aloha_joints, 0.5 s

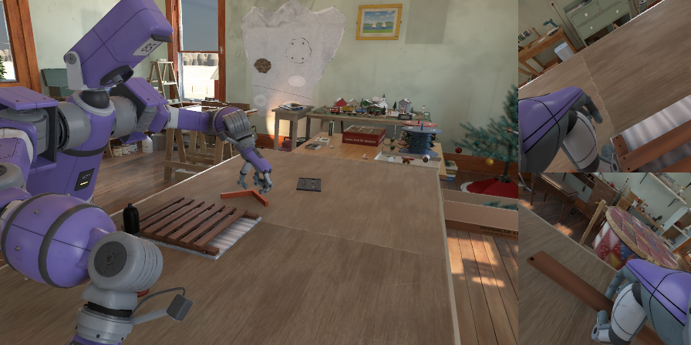R joints 111 47 -79 50 45 -88 95, 614 -528 800, 0 0 -100, -2 -100 0, 11, tips 18 28 107, 18 64 108, 7 45 63, -10 43 56. L joints 87 69 -51 126 63 -78 54, 476 236 852, -14 -10 -99, -99 1 14, 24, tips 16 -20 107, 17 -74 108, 6 -44 74, -10 -40 66. Torso joints 307. Base. Camera 905 -724 1237, -37 88 -29, 92 40 2
[1.519, 1.211, -0.883, 2.205, 1.095, -1.369, 0.943, 0.25, 0.016, -0.020, 0.107, 0.017, -0.074, 0.108, 0.006, -0.044, 0.074, -0.010, -0.040, 0.066, 1.933, 0.827, -1.380, 0.865, 0.793, -1.531, 1.666, 0.12, 0.018, 0.028, 0.107, 0.018, 0.064, 0.108, 0.007, 0.045, 0.063, -0.010, 0.043, 0.056, 0.307, 0.000, 0.000, 0.000]

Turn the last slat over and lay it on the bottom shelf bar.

[1.567, 1.016, -0.848, 2.043, 1.194, -1.395, 1.069, 0.25, 0.016, -0.020, 0.107, 0.016, -0.073, 0.108, 0.006, -0.044, 0.073, -0.010, -0.040, 0.066, 1.989, 0.936, -1.239, 1.109, 0.942, -1.620, 1.646, 0.00, 0.018, 0.034, 0.104, 0.019, 0.057, 0.105, 0.007, 0.045, 0.063, -0.010, 0.042, 0.057, 0.312, 0.000, 0.000, 0.000]
